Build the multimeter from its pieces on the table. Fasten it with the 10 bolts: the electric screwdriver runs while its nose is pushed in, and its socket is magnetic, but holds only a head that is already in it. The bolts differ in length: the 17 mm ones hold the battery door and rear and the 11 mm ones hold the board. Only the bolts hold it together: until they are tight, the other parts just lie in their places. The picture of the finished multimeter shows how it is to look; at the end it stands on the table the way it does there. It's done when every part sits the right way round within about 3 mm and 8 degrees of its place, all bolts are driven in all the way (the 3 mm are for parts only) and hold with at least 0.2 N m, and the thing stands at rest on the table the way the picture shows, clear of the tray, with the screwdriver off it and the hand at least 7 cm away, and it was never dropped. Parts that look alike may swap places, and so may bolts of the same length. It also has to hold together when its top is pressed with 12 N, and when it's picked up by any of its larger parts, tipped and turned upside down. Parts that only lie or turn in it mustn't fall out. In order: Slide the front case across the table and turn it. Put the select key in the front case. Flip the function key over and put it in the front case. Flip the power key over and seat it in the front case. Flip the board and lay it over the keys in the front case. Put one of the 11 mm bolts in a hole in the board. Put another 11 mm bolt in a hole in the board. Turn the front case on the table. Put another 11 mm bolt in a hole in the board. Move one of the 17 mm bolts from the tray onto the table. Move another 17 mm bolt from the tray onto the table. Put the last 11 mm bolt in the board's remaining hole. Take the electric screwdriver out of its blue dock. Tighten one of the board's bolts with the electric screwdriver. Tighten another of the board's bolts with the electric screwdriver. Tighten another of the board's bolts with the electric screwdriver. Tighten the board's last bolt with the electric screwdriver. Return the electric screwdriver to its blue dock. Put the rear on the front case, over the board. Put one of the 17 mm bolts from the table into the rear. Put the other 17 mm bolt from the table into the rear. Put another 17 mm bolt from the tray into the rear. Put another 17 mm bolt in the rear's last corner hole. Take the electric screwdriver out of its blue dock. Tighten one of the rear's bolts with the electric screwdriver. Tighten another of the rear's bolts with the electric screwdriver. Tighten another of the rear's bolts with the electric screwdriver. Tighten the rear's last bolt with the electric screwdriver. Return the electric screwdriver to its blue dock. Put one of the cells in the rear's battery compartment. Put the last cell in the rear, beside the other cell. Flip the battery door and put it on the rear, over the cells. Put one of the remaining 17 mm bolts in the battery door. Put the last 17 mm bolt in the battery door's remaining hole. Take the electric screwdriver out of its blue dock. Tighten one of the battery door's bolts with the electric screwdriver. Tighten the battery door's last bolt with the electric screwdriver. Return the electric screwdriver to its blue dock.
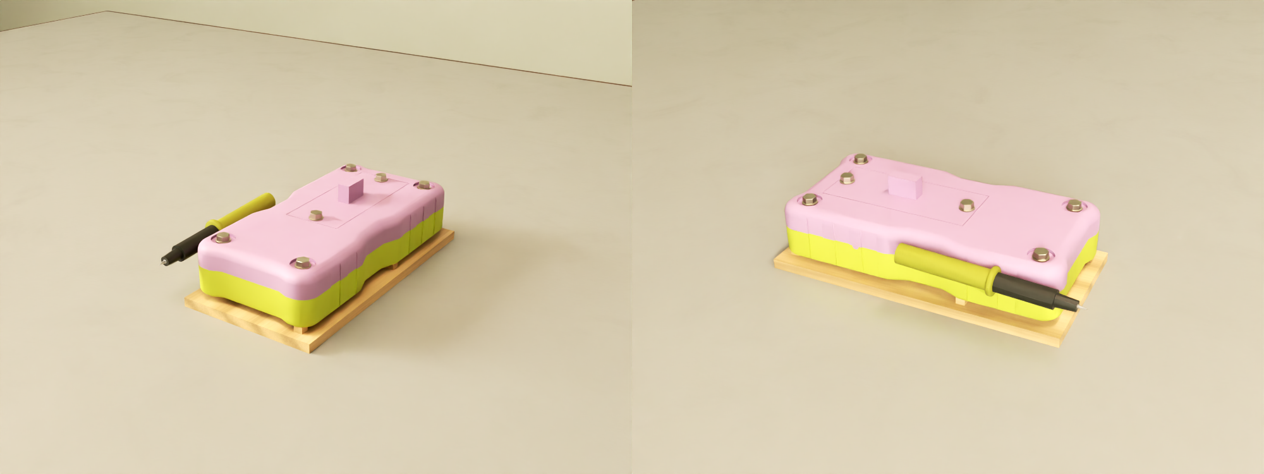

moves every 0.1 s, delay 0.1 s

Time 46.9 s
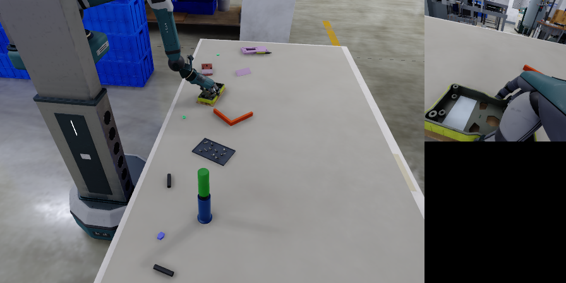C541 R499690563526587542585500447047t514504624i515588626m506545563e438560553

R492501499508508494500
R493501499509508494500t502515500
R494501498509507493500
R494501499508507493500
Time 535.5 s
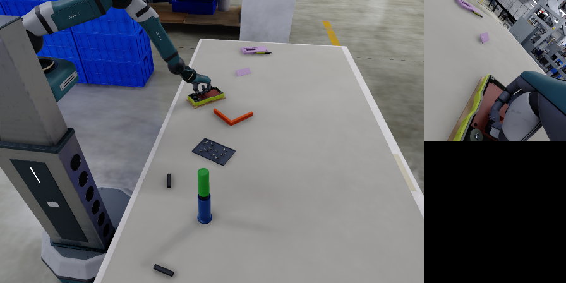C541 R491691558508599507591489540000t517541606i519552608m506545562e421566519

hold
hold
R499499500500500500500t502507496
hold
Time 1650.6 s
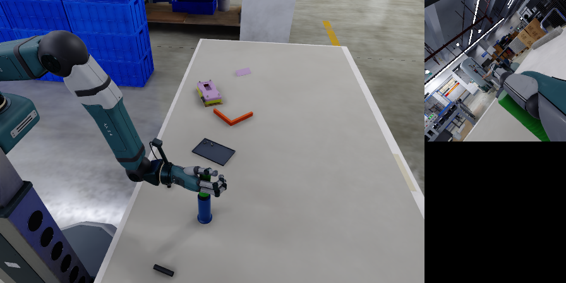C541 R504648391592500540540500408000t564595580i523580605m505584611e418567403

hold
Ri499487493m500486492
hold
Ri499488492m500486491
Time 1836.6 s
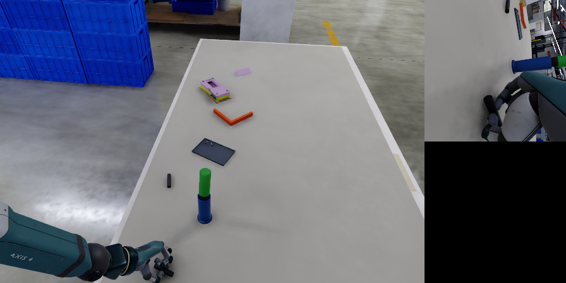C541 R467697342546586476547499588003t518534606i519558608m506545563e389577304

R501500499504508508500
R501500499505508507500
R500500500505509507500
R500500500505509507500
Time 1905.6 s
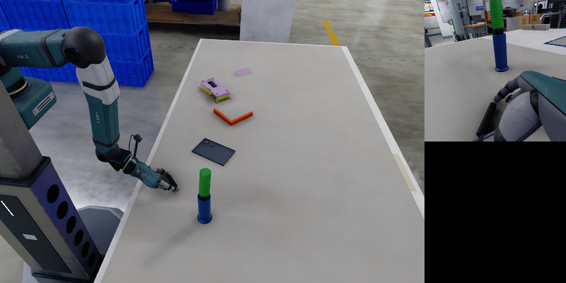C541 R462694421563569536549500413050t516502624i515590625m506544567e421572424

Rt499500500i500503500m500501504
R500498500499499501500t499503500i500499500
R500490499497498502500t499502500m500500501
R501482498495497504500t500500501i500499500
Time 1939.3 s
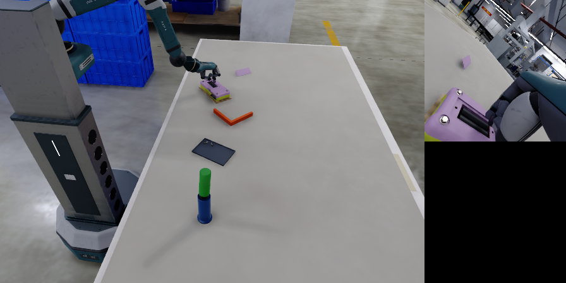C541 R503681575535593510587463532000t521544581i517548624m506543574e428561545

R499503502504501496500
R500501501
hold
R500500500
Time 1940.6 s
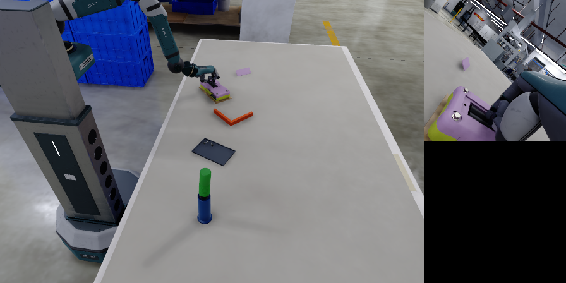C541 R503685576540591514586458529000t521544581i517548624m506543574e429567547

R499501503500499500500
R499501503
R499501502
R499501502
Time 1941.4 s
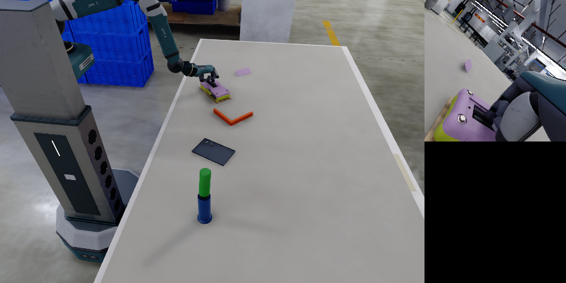C541 R502685578540591515585458530000t521544581i517548624m506543574e429567547

R499500502
R499500503i500501500
R499499503
R499497502
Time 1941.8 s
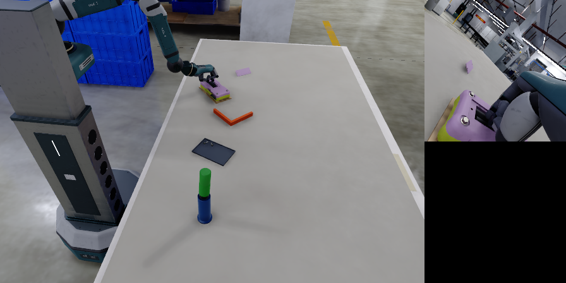C541 R502685579540591515585458531000t521544581i517548624m506543574e429567548

R501491499499500502500i500502501
R503485494497501505500i500499500
R507481489495501509500
R511481484493502513500
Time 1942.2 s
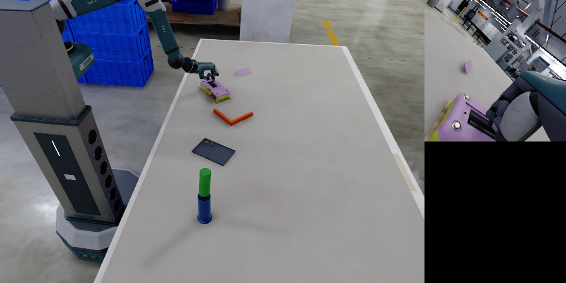C541 R502682578537592514587461531000t521544581i517550625m506543574e428563547

R512483483493502515500
R510486484494502514500
R507489488496502511500
hold
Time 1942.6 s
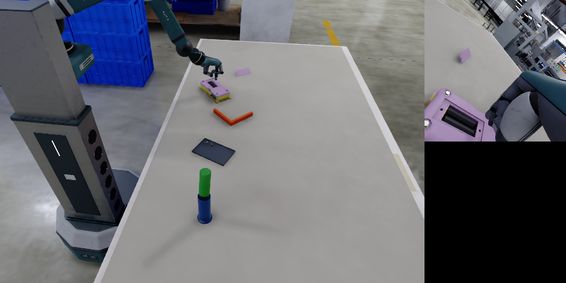C541 R505676572519598504593481531000t521544581i517547624m506543574e426554543

hold
hold
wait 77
Rt500500503i499505501
Rt499496522i498519504
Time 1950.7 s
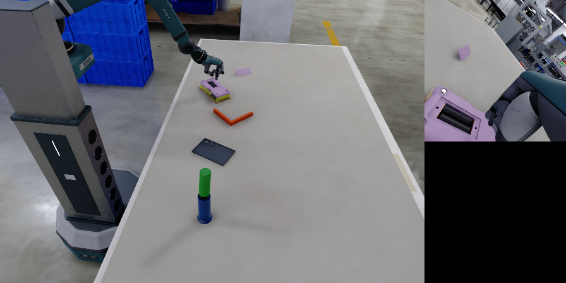C541 R506674570514599503594486531000t521544581i517547624m506543574e426553542

Rt496476540i497539503
Rt495452537i499547499
Rt496450519
Rt499471504i501519496
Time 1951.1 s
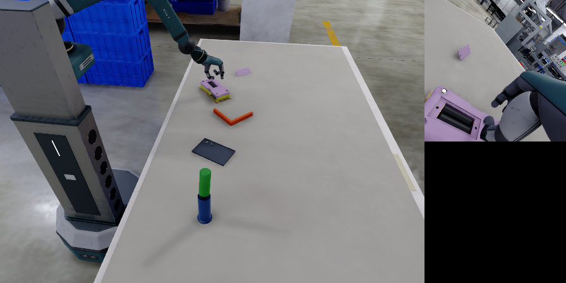C541 R506674570514599503594486531028t517522621i514585628m506544574e426553542

Rt500487498i501509497
Rt500495498
hold
Ri500501500
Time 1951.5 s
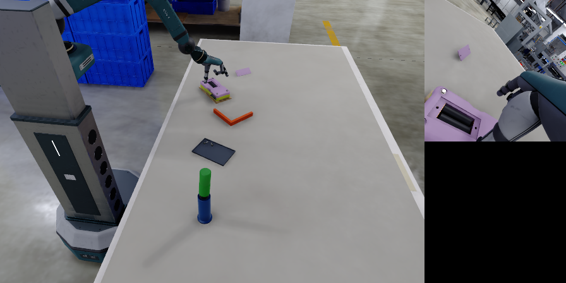C541 R506674570514599503594486531069t516490624i516605624m506544574e426553542

R501500492501502500500t499514501i499483500
R502500479503507501500t499517498i499481498
R503499466505512501500t500516494i500486495
R504499457507515501500t500513487i501488484
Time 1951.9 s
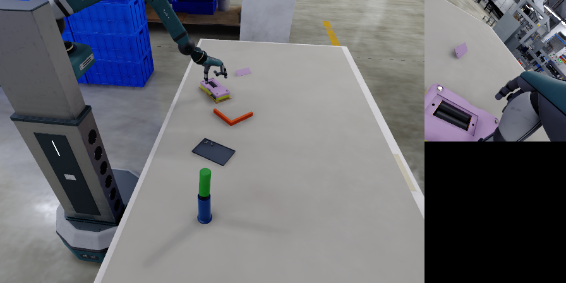C541 R506674566514599504595486526052t515500624i515590624m506544574e426553540

R505499453508516500500t501511489i500492491
R505500452508517500500t500507500i500493498m500500499
R505500451508517500500t501513497i502488495m500500497
R505500450508517500500t501518494i503482490
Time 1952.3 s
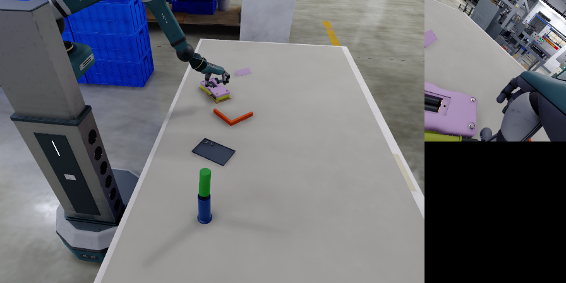C541 R508674548515598512599485503031t516515613i515578613m506544574e427551531

R505500450508517500500t501518492i503485490m500500497
R504500450508517500500t500491496i499511500m500500503
R504500450507516499500m500500502
R504501450507516499500m500500503
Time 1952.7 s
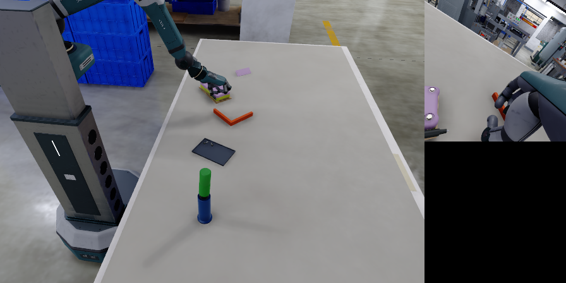C541 R510674529519596519596486477009t516530607i518564605m506543571e428551521

R504501449508517499500
R504501449508517498500
R503501449508517498500
R502501449508516498500
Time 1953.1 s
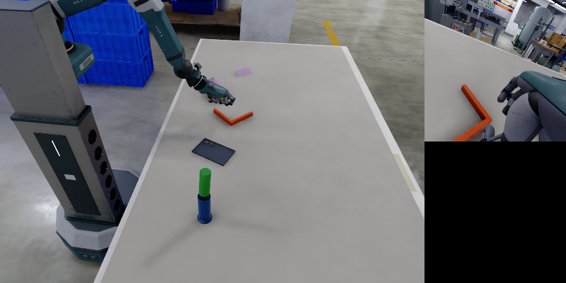C541 R512674509526593525587488453029t516517607i516577607m506543574e428553511

R503500448508516497500
R503500448508516497500
R503501447508517497500
R503500447508516496500
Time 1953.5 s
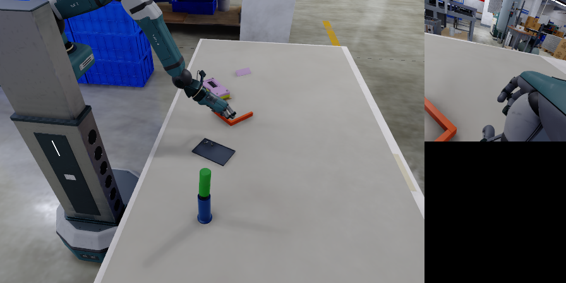C541 R513674488536589529573492433029t516516607i516578607m506543574e428555501

R503499448507516496500
R503500451507515496500
R502500463505511497500
R500500481
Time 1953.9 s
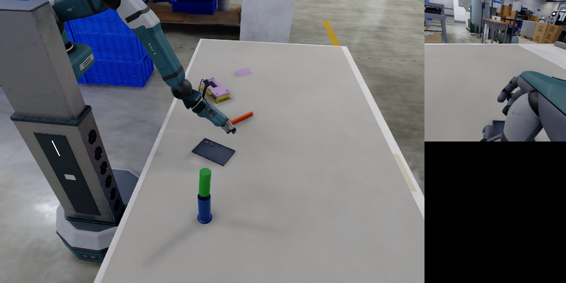C541 R515674470546584529558497419029t516516607i516578607m506543574e426559492

R499500494
R499500499500500500500
hold
hold
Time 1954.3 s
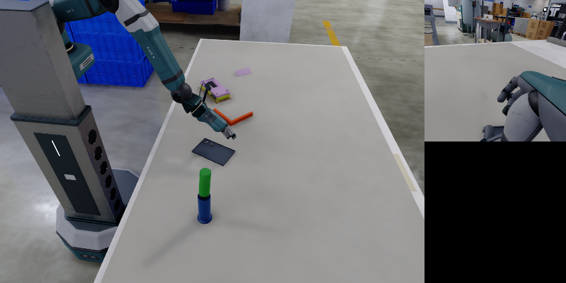C541 R515674463549582529552499415029t516516607i516578607m506543574e426560490

B504500500
B511500500
B519500500
B526500500
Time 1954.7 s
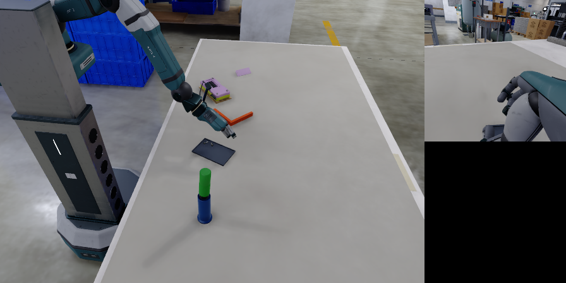C541 R516674466549582529552499415029t516516607i516578607m506543574e426560491

B533500500
B539500500
B546500501
R500500501 B552500501
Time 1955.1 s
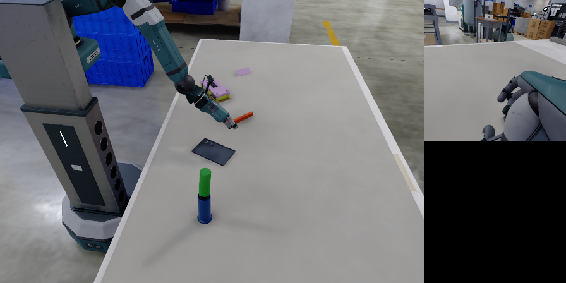C541 R518674480549582529552499415029t516516607i516578607m506543574e428560504

B557500501
B561500501
B566500501
B570500501
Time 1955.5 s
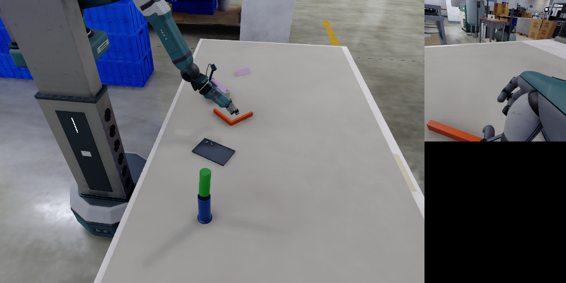C541 R522674504549582529552499415029t516516607i516578607m506543574e432560527

R500499500 B573500500
B574500501
B575500501
R500500501 B576500501
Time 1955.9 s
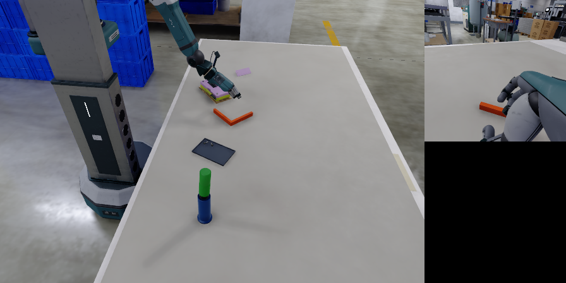C541 R527674534549582529553499415029t516516607i516578607m506543574e436560557

B576500501
B575500501
B573500501
B570500500
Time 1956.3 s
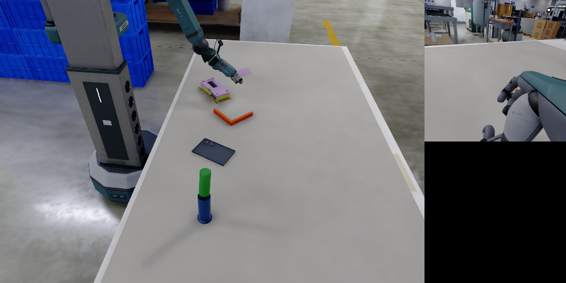C541 R531674562549582529553499415029t516516607i516578607m506543574e441560588

R500500499 B566500501
R500500499 B563500501
B559500501
R500500500 B554500500
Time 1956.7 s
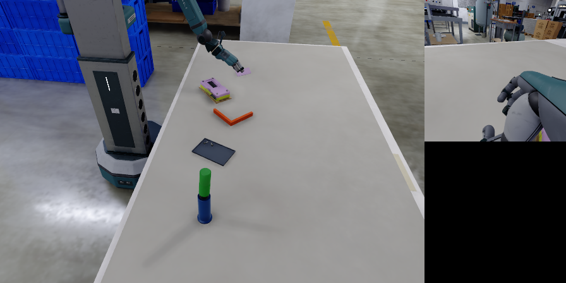C541 R535674590549582529553499415029t516516607i516578607m506543574e445560616

B547500500
B541500500
B535500501
B528500501
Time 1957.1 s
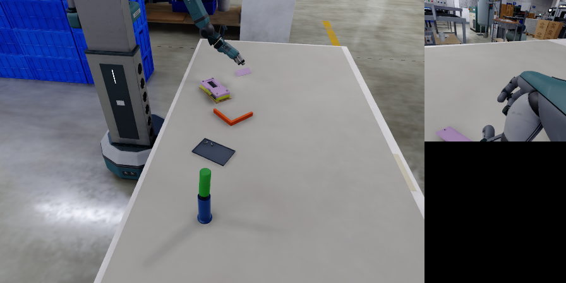C541 R538674610549582529553499415029t516516607i516578607m506543574e448560636

B521500500
B513500500
B506500500
hold
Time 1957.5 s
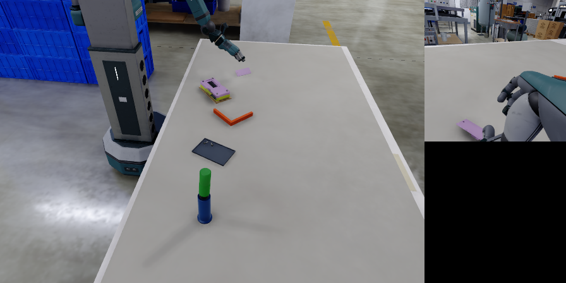C541 R539674620549582529553498415029t516516607i516578607m506543574e449560645

hold
hold
hold
hold
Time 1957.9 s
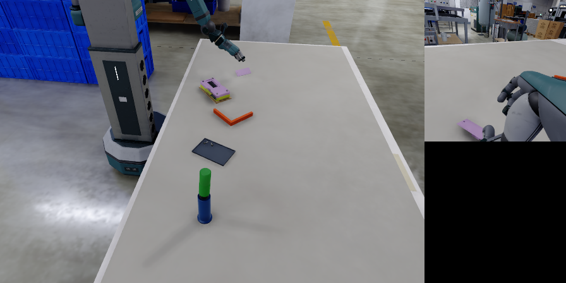C541 R539674620549582529553499415029t516516607i516578607m506543574e450560646

hold
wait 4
R500503499
R499513497500501500500
R499522494
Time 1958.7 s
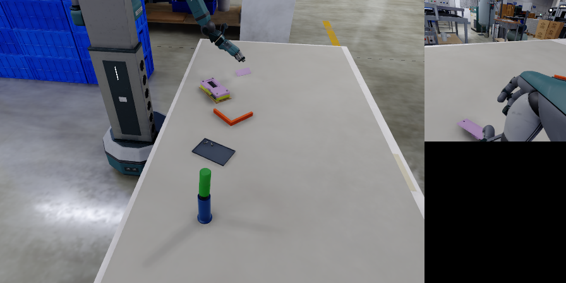C541 R539675620549582529553499415029t516516607i516578607m506543574e450561646

R499525493500501500500
R499521493500501500500
R499512496
hold
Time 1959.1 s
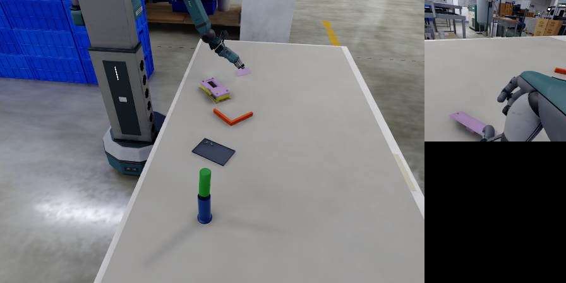C541 R539684618549582529552499415029t516516607i516578607m506543574e451568644

hold
hold
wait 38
R504504504
R511514512501499499500
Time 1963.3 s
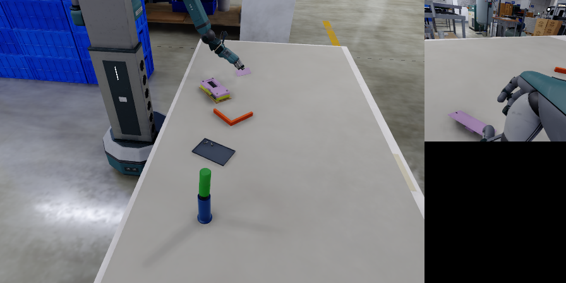C541 R539684617549582529552499414029t516516607i516578607m506543574e452569644

R517522518502498499500
R518524519502498499500
R514521515501498499500
R506517507
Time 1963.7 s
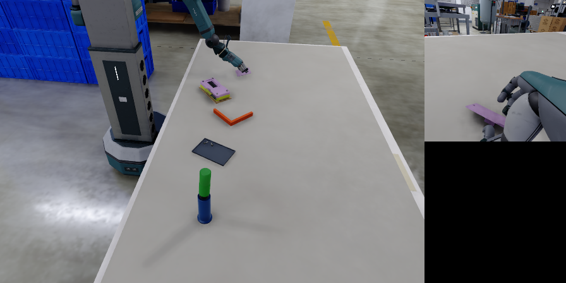C541 R546693624549581532554500416029t516516607i516578607m506543574e454578646

R502512501500500500500
R502507495
R504504491500501500500
R505502490
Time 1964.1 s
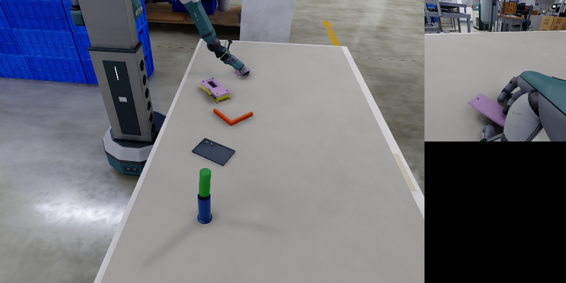C541 R547697624549581532554500416029t516516607i516578607m507543573e455584647

R505498490500502500500
R505494489
R504493489
R504492490500501500500
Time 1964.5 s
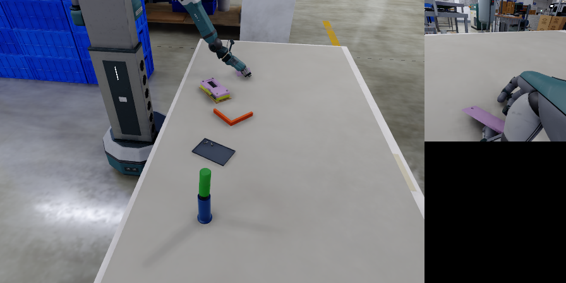C541 R550696620550581531553500415029t516516607i516578607m507543574e455586646

R504491491
R504492491500501500500
R505495490500501500500
R506498489500502500500
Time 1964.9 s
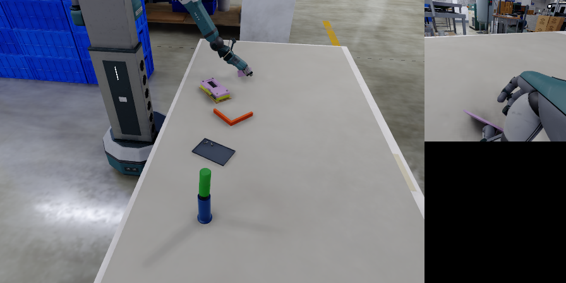C541 R551693616550581530551500414029t516516607i516578607m507543574e454585644

R505500489
R505501488500501500500
R504500489500501500500t499499500
R503496492t498500500
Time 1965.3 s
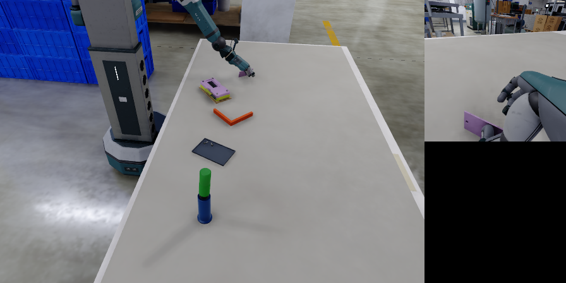C541 R554692612551581529550500413029t517516607i516578607m507543574e454587643

R501492495499499501500t499502500i500499500
R498489497496496504500t500504499i500496499m500500498
R496490499493492507500t501508498i501492498m500500497
R495492500491489509500t501514497i502487496m500500497
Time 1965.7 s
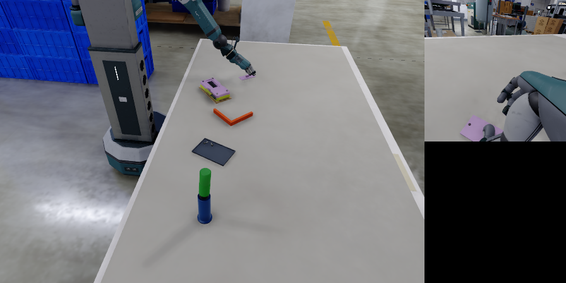C541 R554689610548583529551500414027t516518607i516576607m507543574e453586642

R495492500490488510500t501513497i502489497m500500497
R494492500491487511500t501511497i501490497m500500497
R494492500491487511500t501506499i501495500m500500497
R494492500491486510500t500492503i499507505m500499504
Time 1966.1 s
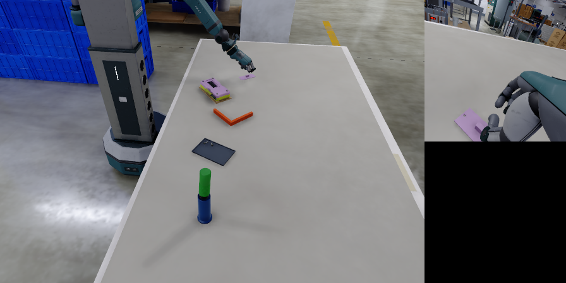C541 R551686609529593523567497426004t518534603i519561603m507543569e453581642

R495493500492487510500t499492504i498507505m500500503
R495494500493489508500m500501505
R496496501495492506500t500498501
hold
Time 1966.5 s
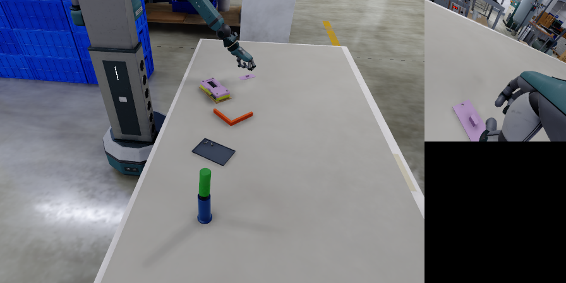C541 R548684609515598516578499437013t517527607i517567608m507543572e453578642

hold
hold
R500500500500500500500
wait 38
R499500500501502499500
R498502500503505497500
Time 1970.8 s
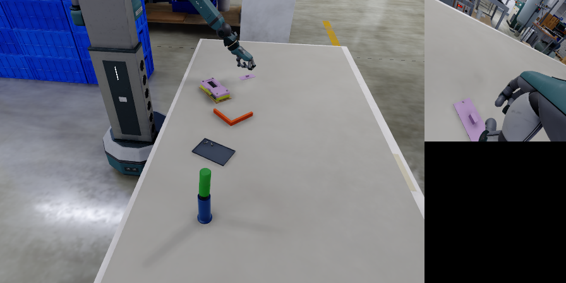C541 R547683609512598515580500440014t517526607i517567608m507544574e453577642

R497504499505509494500
R497505499506511492500
R496506499507512491500
R496506499508513490500
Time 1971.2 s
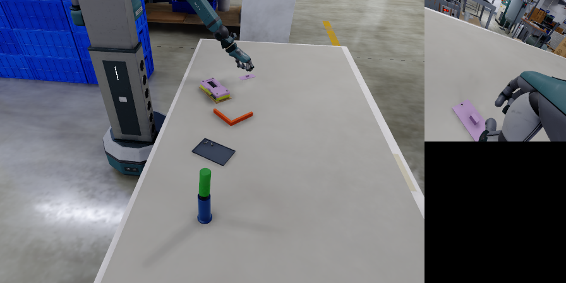C541 R547685609521596519573498432014t517526607i517567608m507544574e452577642

R496506499508513490500t500501500i500499500
R496506499508512490500
R496507500508512490500
R496507500509511490500
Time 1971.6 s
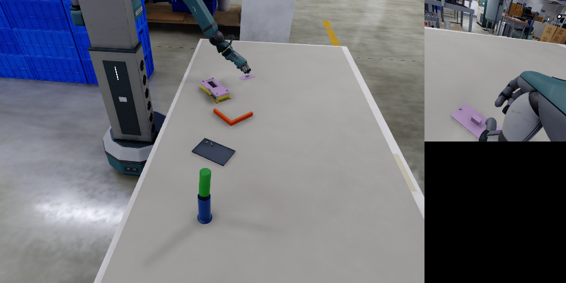C541 R546687609538589525559497419013t517527607i517567608m507544574e452577641

R496505500507509492500
hold
hold
hold
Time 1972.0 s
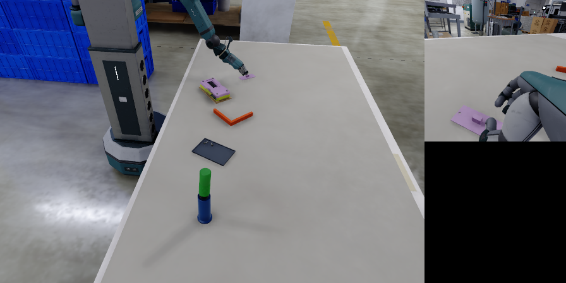C541 R545689609551582527549499413013t517527607i517567608m507544574e452578641

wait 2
R503502501
R512508507501499499500
R519515512502499499500
R516519510
R508517505
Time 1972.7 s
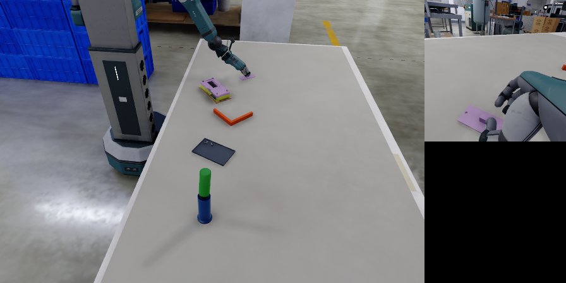C541 R548691611551581528549499413013t517527607i517567608m507544574e453584642

R502510501
hold
R500500500500500500500
Rt500504500i500495500
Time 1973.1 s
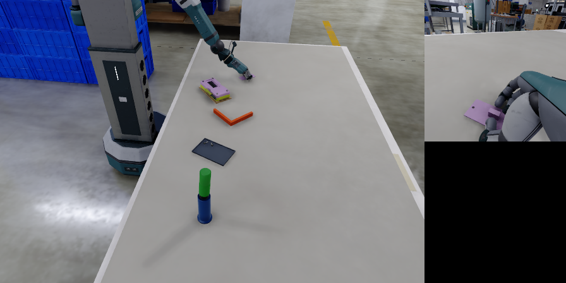C541 R552697613551581530550500413013t517527607i517567608m507544574e454590643

hold
Rt500504500i501495500
Ri501495500
Rt500502500i501495500
